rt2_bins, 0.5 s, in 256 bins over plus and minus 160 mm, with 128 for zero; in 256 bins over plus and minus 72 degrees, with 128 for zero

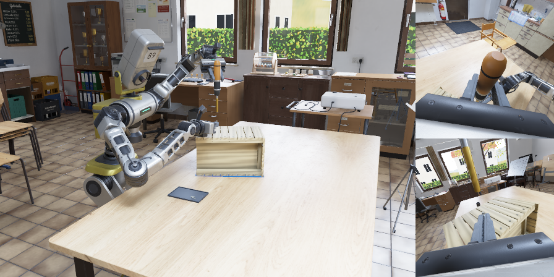R 434 50 254, 33 94 -11, 94 -33 -1, 2. L 444 52 462, 43 -74 -51, -87 -50 0, 30. Base. Camera 846 -1460 662, -27 92 -29, 96 28 0

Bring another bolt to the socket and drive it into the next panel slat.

0 128 128 128 128 128 128 254 128 130 104 128 128 128 254 128 128 128
